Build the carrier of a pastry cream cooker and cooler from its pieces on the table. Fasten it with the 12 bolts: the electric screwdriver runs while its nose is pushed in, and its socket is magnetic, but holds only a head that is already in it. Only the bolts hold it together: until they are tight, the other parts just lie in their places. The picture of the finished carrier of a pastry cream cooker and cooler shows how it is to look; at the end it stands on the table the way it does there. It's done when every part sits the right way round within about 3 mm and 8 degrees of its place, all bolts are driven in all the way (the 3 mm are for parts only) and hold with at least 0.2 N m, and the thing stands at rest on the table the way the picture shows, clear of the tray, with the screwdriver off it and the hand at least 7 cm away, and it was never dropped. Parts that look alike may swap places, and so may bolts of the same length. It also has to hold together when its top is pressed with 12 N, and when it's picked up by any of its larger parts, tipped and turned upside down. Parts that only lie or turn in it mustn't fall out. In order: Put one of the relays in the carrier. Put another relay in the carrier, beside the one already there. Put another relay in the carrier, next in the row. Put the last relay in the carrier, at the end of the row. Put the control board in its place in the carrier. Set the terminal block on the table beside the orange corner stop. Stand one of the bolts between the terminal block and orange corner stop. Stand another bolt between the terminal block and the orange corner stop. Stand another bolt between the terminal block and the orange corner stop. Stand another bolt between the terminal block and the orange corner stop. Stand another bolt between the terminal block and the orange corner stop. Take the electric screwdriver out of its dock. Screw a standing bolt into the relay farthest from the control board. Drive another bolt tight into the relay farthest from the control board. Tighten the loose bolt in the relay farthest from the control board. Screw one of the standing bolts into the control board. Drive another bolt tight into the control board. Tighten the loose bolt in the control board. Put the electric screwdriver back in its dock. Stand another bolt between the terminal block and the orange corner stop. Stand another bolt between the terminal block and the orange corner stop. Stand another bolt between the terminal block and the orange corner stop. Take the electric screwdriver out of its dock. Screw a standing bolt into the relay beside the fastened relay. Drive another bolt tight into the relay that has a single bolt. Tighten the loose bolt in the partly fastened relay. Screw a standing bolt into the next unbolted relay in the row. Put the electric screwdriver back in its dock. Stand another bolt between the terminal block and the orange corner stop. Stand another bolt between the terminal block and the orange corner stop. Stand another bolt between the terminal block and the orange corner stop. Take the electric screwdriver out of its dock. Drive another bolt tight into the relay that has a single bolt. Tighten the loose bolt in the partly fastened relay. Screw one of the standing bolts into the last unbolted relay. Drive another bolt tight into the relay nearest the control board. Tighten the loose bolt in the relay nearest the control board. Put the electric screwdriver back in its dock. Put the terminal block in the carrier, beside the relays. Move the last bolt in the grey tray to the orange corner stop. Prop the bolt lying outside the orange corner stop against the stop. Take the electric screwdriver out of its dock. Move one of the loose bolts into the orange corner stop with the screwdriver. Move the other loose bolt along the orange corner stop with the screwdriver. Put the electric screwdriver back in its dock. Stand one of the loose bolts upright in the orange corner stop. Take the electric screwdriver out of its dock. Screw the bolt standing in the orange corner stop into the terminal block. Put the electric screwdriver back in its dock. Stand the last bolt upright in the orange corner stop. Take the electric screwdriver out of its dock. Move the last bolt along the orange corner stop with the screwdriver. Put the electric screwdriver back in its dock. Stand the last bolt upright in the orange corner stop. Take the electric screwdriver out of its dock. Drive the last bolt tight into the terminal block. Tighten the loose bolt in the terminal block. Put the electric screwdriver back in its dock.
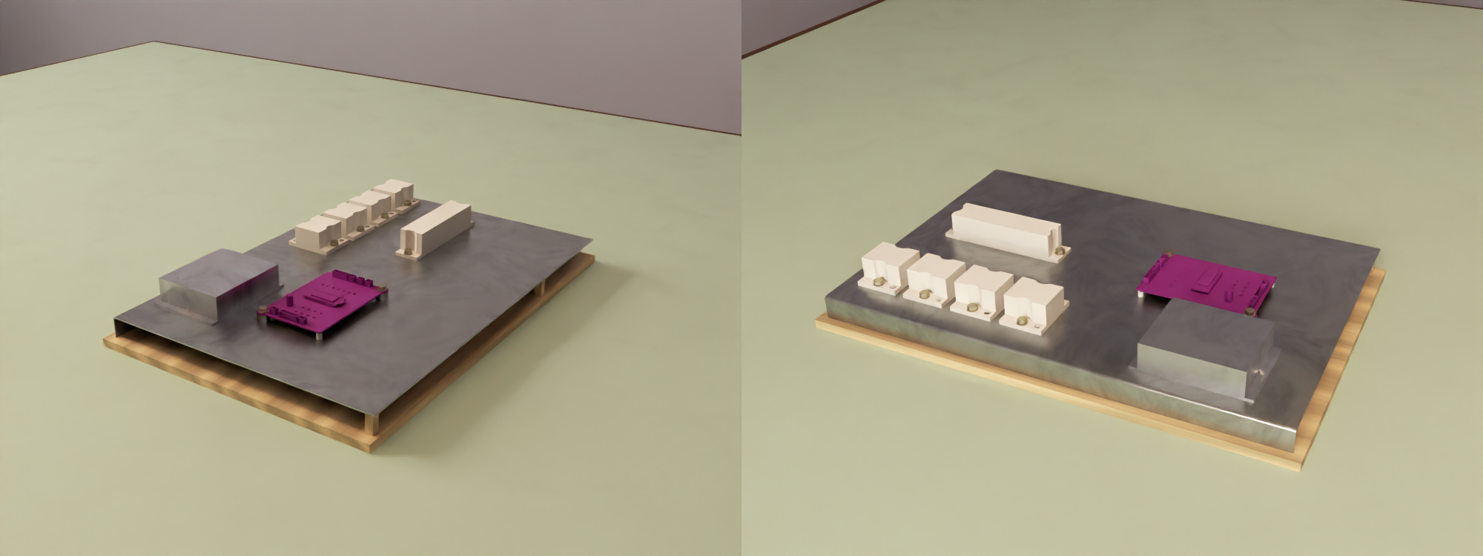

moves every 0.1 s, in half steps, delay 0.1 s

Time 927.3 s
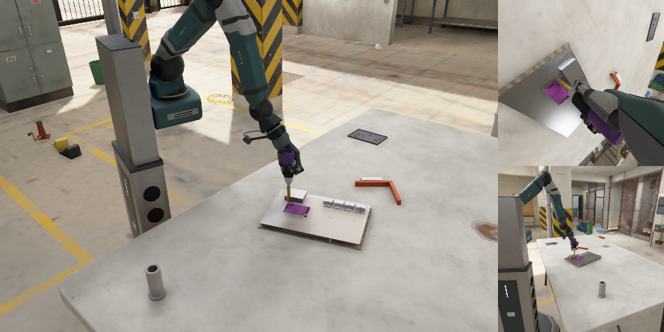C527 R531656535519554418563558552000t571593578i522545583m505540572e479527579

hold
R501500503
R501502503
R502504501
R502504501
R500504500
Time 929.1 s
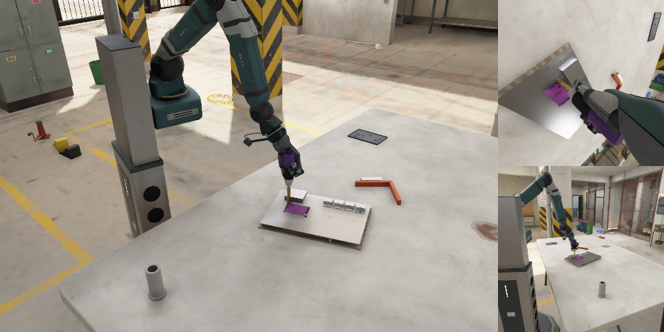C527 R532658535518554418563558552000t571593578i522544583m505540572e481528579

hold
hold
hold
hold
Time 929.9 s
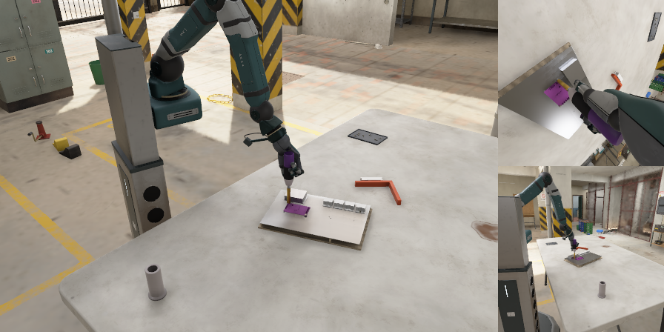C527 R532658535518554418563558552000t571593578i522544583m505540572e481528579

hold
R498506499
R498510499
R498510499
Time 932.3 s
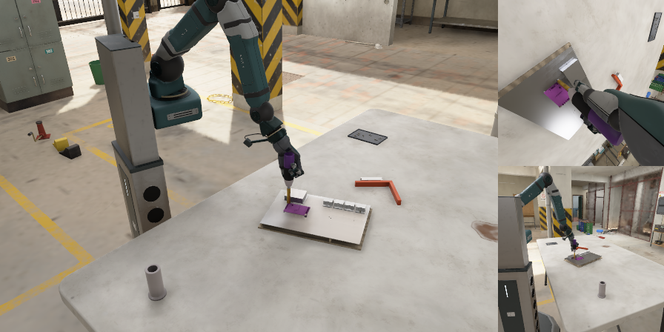C527 R532659535518554418563558552000t571592578i522544583m505540572e481529578

hold
hold
hold
hold
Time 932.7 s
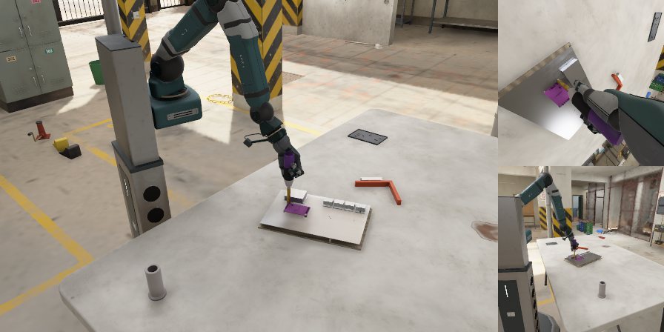C527 R532659535518554418563558552000t571592578i522544583m505540572e481529578

R498500499
R499492502
R498486503
R498482503
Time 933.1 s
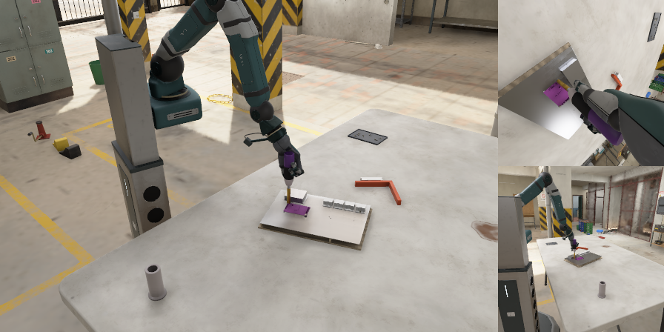C527 R532658535519554418563558552000t571592578i522544583m505540572e480528579

R500474504
R501472503
R502476501
R502482501
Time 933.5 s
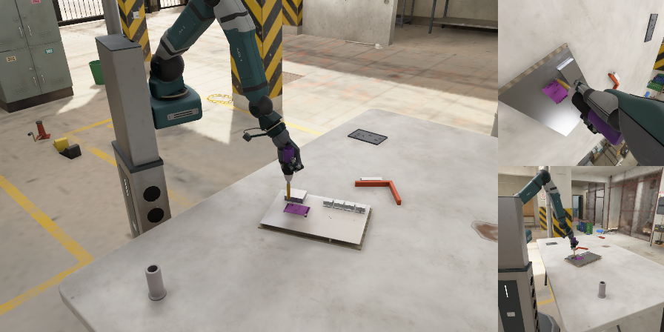C527 R531653535519554418563558552000t571593578i522544583m505540572e477524581

R502488501
hold
R502498501500500500500
hold
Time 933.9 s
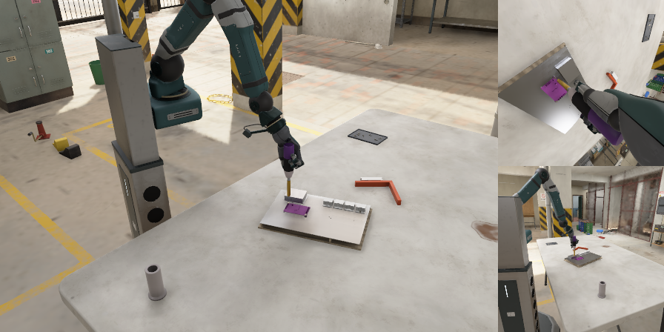C527 R532651535519554418563558552000t571593578i522544583m505540572e476523582

R499498502
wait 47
R502498501
R503488480502504501500
R504474455502508501500
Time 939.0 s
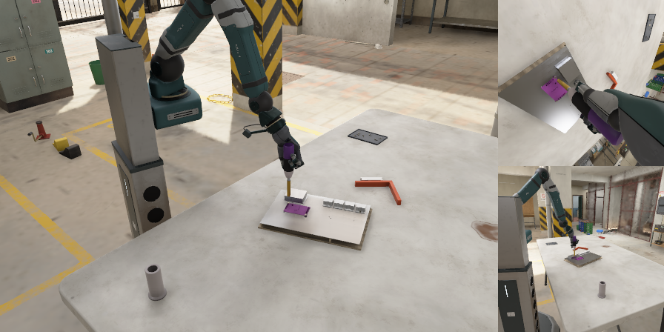C527 R531651534519554418563558552000t571593578i522544583m505540572e476523581

R503462431500512500500
R502456417500514500500
R503452412502516501500
R504450411503516499500
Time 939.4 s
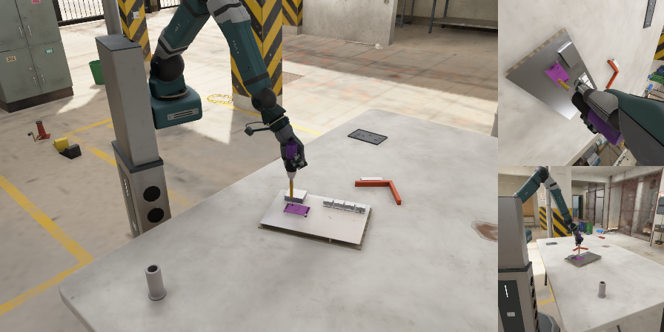C527 R532643518511554416568558546000t571593578i522544583m505540572e471521578

R503454415501514498500
R502460421500510500500
R500470439500508500500
R501478456500506500500
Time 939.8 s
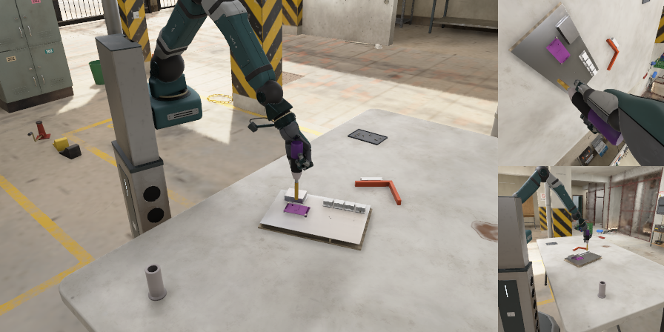C527 R532634502504554416571557540000t571593578i522544583m505540572e469522574

R500486477
hold
hold
hold
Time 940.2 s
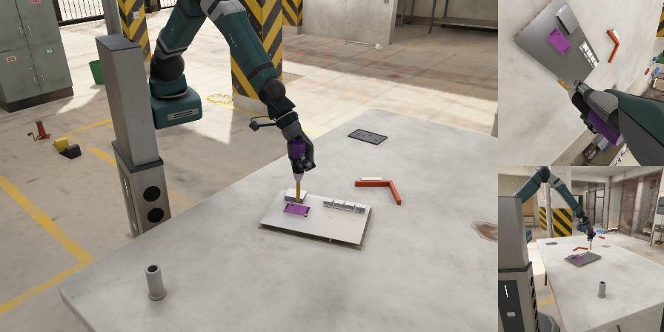C527 R532631496501554416572558538000t571593578i522544583m505540572e468523573

hold
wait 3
R498498499 B494500493
R489498488503504499500 B483500480
R467498466503510499500 B469501462
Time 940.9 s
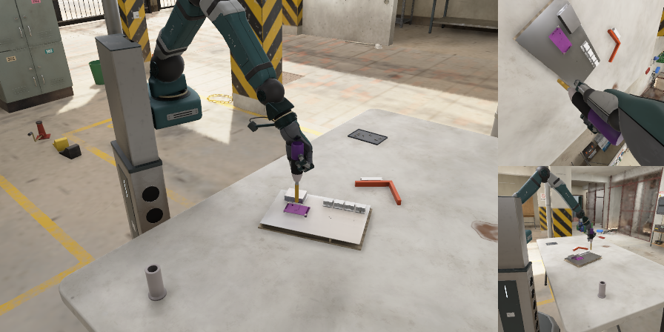C527 R527631492498554416573558536000t571593578i522544583m505540572e465523570

R450498451501512498500 B456502446
R446498449500512500500 B447503436
R452496461500510500500 B442504432
R466496478500508500500 B440504430
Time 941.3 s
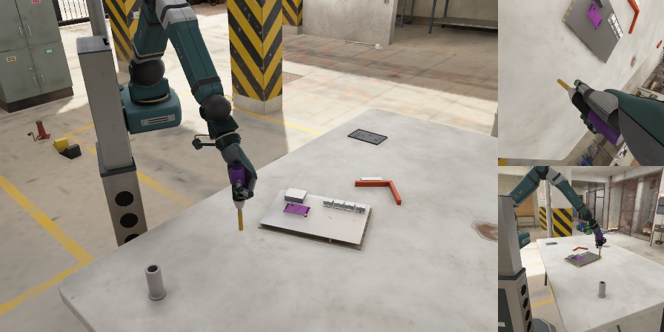C527 R481631460480554418580558518000t571593578i522544583m505540572e443523554

R480498490 B442504433
R497498501 B448504440
R519498513502498501500 B458503452
R542498523502492500500 B470502468
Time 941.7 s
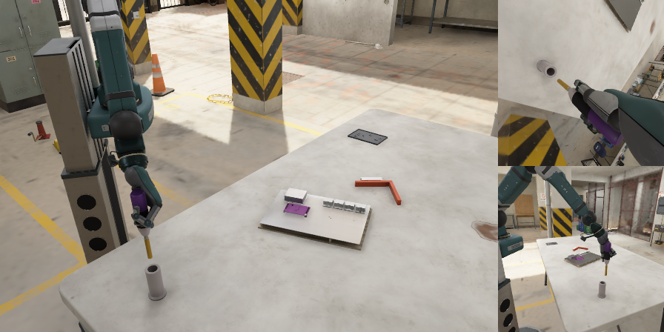C527 R426631439462554425582557500000t571593578i522544583m505540572e408524538

R560498529500488500500 B484501484
R570500531500488500500
R565498528500488500500
R543498521500492500500
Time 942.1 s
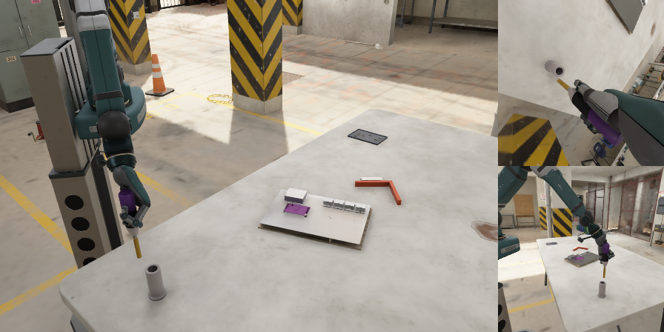C527 R428631442466554423582558504000t571593578i522544583m505540572e401523538

R521498511
R509498505
R508498503502500500500
hold
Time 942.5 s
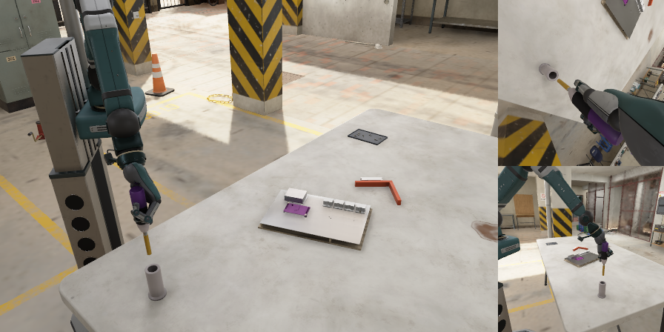C527 R430631443468554422582557506000t571593578i522544583m505540572e402522539

hold
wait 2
R500498500
hold
hold
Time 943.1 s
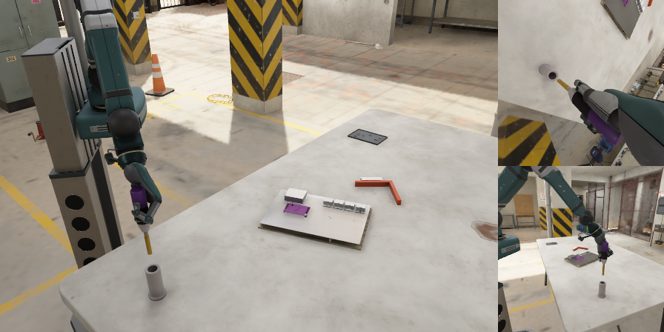C527 R430631443467554422582557506000t571593578i522544583m505540572e402522539

hold
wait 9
R502500502
R502516502
R503536505
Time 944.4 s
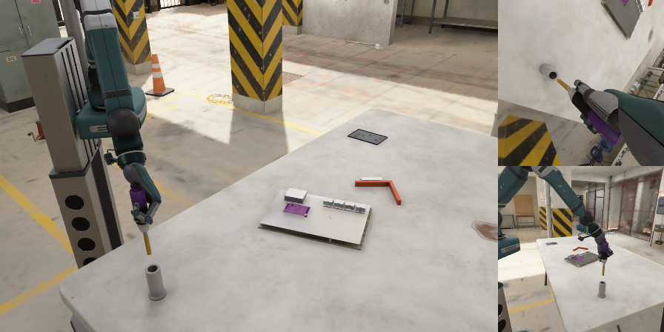C527 R430632443467554422582557506000t571593578i522544583m505540572e402522539

R504540503
R502532502
R502518502
hold
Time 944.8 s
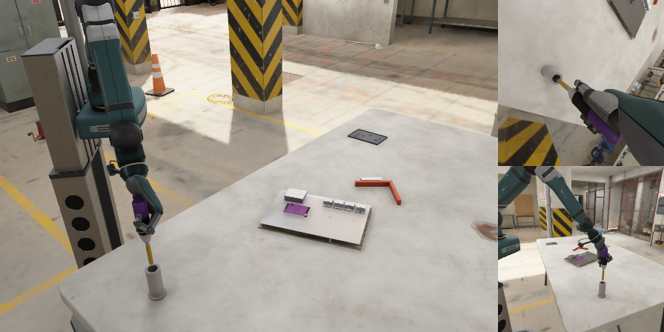C527 R430640443467554422582557506000t571593578i522544583m505540572e404527534

hold
hold
hold
R502498502
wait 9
R502502502
R502508500
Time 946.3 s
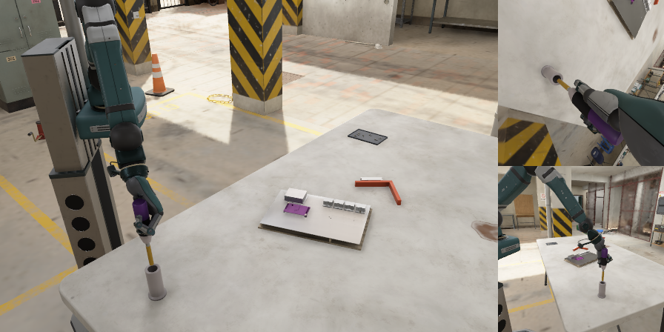C527 R430640443467554422582557506000t571593578i522544583m505540572e404527534

R502510500
R502510500
R502510502
R504510503
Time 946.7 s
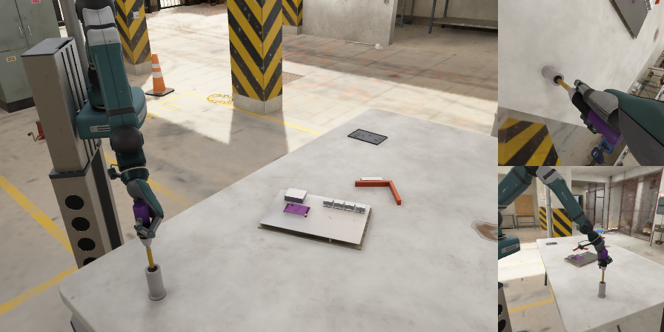C527 R430642443467554422582557506000t571593578i522544583m505540572e404528533

R504508503
R504508501
R502508502
R502504502
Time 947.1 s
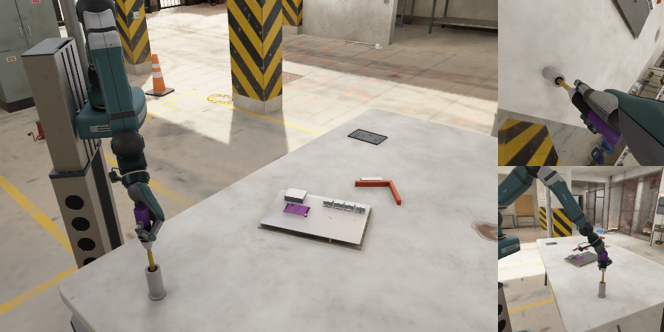C527 R430644443467554422582557506000t571593578i522544583m505540572e405529532

hold
hold
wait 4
R502506502
R502518502
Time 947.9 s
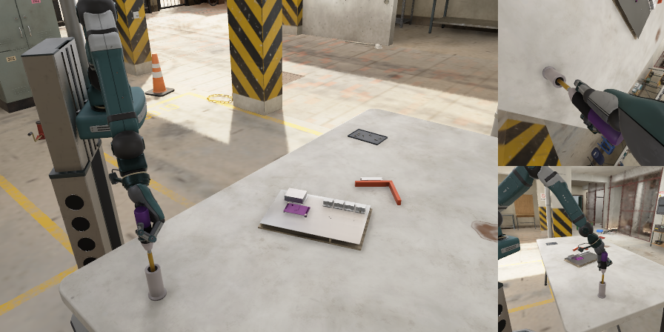C527 R430645443468554422582557506000t571593578i522544583m505540572e405530532

R504528501
R504532501
R502532502
R502530502
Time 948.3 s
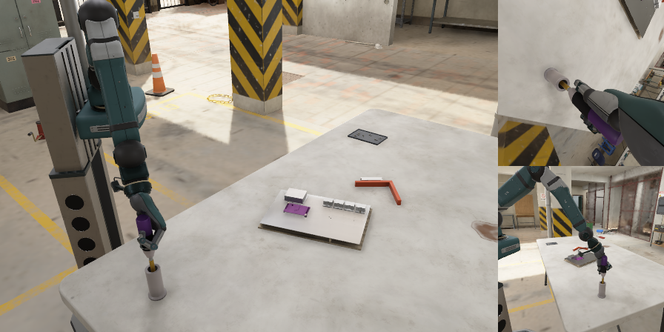C527 R430653443467554422582557506000t571593578i522544583m505540572e406534528

R502530502
R504528503
R504520503
R504508501
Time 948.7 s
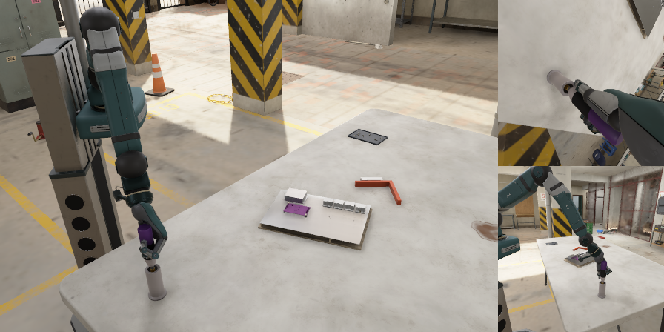C527 R430659443467554422582557506000t571593578i522544583m505540572e407538526

hold
R502498502
hold
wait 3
R502502502
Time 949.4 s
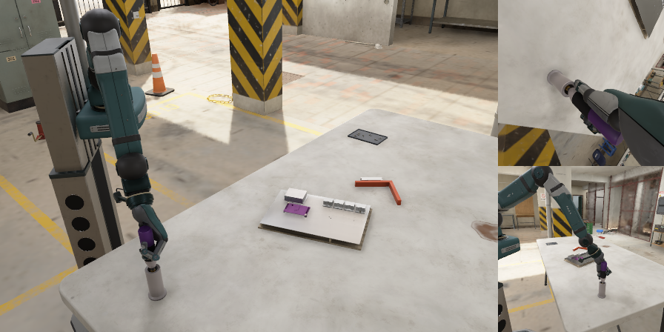C527 R430659443467554422582557506000t571593578i522544583m505540572e407539526

R502504502
R502508502
R502510502
R502510502
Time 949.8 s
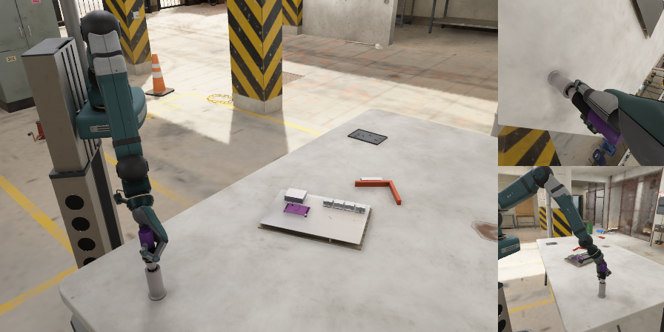C527 R430661443467554422582557506000t571593578i522544583m505540572e407539525

R504510503
R504510503
R501514504
R500498500500500500500
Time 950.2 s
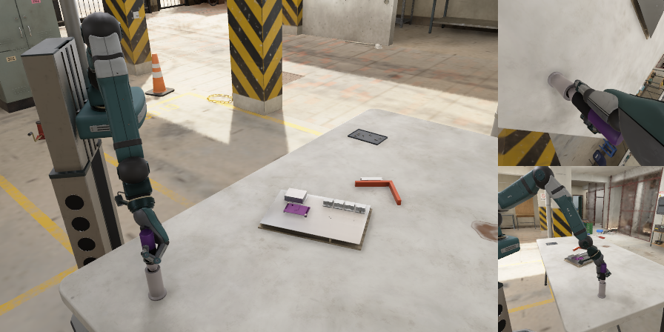C527 R431662443468554423582557506000t571593578i522544583m505540572e408541524

Rm500502493
hold
hold
hold
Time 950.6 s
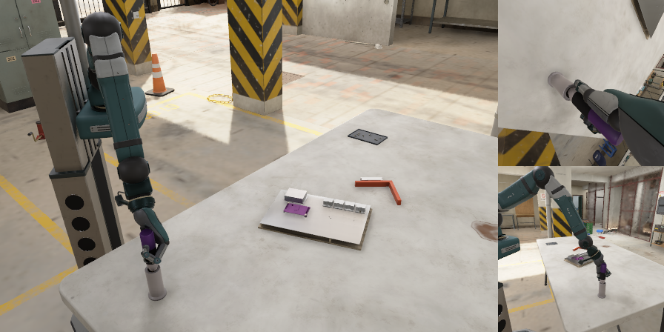C527 R431662443468554422582557506000t571593578i522544583m505540572e408540524

hold
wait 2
R502500500500500500500i500498495m500500495
Rt497499504i500499499
Rt510477515i500508516m500504509
